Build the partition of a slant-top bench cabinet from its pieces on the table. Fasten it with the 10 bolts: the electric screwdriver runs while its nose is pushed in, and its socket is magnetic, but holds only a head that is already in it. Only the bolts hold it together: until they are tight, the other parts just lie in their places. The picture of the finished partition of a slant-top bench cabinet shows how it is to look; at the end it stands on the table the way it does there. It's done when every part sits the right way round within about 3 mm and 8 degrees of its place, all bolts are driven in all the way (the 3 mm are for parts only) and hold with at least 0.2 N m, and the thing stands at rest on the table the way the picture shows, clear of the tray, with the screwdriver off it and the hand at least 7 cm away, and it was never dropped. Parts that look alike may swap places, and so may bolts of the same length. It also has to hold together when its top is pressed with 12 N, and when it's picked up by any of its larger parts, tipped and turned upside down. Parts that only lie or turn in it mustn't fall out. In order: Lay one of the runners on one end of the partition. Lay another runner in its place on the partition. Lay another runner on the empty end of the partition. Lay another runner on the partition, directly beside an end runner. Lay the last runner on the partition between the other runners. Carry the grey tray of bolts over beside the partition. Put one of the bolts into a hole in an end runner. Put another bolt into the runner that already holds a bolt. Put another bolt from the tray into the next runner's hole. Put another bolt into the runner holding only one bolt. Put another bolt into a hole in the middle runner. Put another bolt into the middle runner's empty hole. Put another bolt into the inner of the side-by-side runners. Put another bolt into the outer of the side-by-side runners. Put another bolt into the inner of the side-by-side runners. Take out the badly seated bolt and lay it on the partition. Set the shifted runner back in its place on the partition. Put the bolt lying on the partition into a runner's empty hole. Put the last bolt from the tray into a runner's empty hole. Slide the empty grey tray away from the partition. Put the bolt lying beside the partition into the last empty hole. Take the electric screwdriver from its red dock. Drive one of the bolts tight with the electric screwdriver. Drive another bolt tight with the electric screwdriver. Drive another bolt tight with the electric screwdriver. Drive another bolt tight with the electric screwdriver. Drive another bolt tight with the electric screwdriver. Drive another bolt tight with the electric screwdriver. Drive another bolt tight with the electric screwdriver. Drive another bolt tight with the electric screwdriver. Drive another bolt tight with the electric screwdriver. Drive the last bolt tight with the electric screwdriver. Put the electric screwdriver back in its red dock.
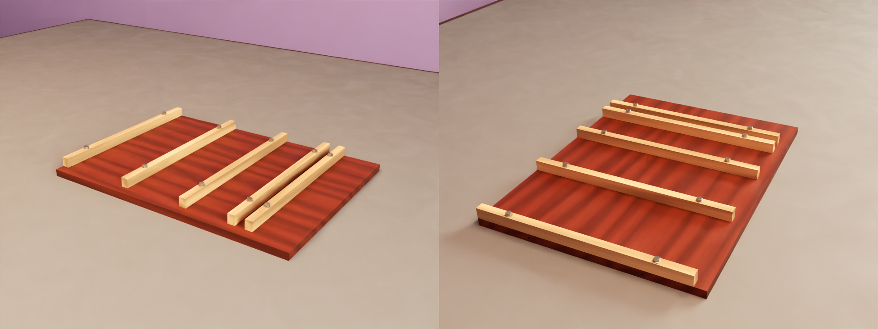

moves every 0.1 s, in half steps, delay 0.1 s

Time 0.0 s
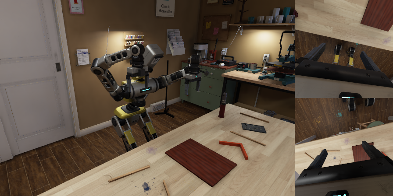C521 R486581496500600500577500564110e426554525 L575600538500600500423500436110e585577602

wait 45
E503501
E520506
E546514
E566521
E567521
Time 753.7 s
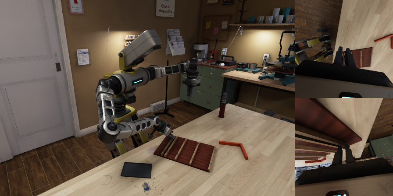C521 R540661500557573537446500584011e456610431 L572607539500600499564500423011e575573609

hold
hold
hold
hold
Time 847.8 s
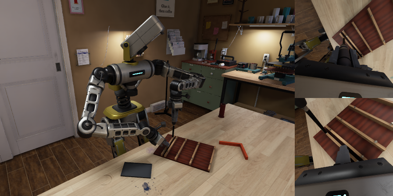C521 R531662479565569532545499411000e427611440 L541631500499600500517500402029e588585555

L502510502
hold
L502510500
hold
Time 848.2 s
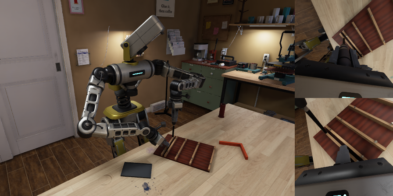C521 R531662479565569532545499411000e427611440 L541632501499600499517500402029e588585556

L502510500
hold
hold
hold
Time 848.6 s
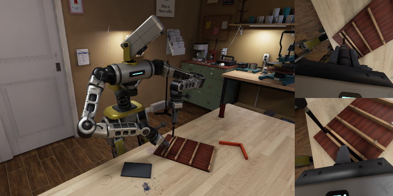C521 R531662479565569532545499411000e427611440 L541632500499600500517500402029e588585556

hold
hold
hold
L500510500
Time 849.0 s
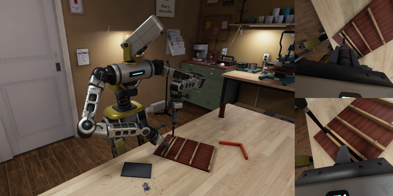C521 R531662479565569532545499411000e427611440 L541632500499600500517500402029e588585556

hold
L500510500
L502510500
hold
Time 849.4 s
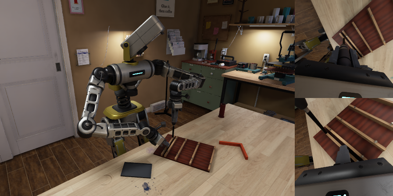C521 R531662479565569532545499411000e427611440 L541632500499600500517500402029e588585555

L502510500
hold
L502510500
hold
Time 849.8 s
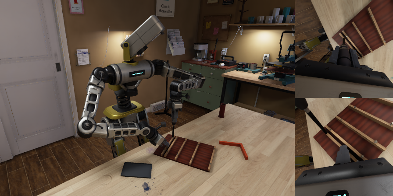C521 R531662479565569532545499411000e427611440 L541632500499600500517500402029e588585555

L502512502
hold
hold
hold
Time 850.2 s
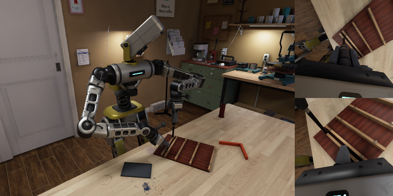C521 R531662479565569532545499411000e427611440 L541632501499600499517499402029e588585556

hold
hold
hold
hold
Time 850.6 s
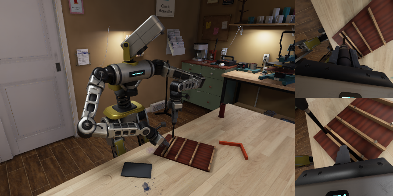C521 R531662479565569532545499411000e427611440 L541633501499600499517500402029e588585556

hold
hold
L502508500
hold
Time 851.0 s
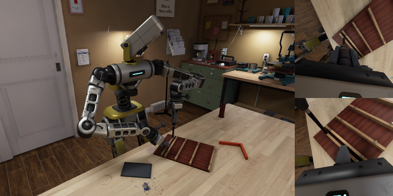C521 R531662479565569532545499411000e427611440 L541633501499600499517499402029e588585556

L502510498
hold
L502510500
hold
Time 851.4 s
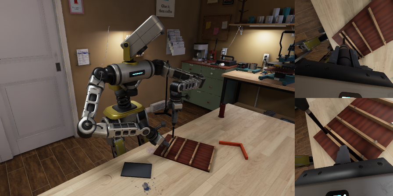C521 R531662479565569532545499411000e427611440 L541633500499600500518500402029e588585556

hold
hold
L502510500
hold
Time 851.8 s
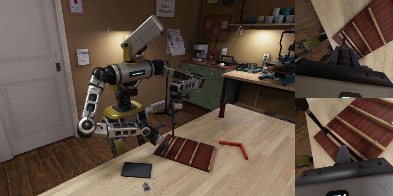C521 R531662479565569532545499411000e427611440 L541633500499600500518500402029e588585556

hold
hold
hold
hold
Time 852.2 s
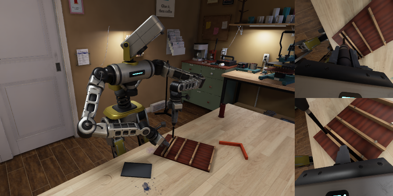C521 R531662479565569532545499411000e427611440 L541633500499600500517500402029e588585556

hold
hold
hold
hold
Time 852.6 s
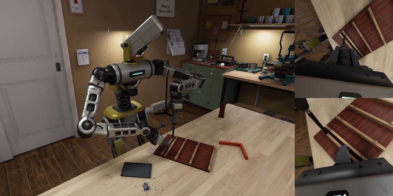C521 R531662479565569532545499411000e427611440 L541633500499600500517500402029e588585556

hold
hold
hold
hold
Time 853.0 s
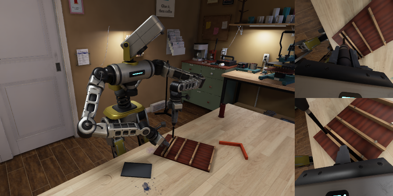C521 R531662479565569532545499411000e427611440 L541633500499600500517500402029e588585556

hold
hold
hold
hold
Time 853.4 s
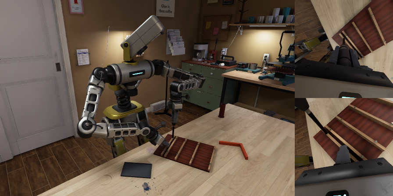C521 R531662479565569532545499411000e427611440 L541633500499600500517500402029e588585556

hold
hold
hold
hold
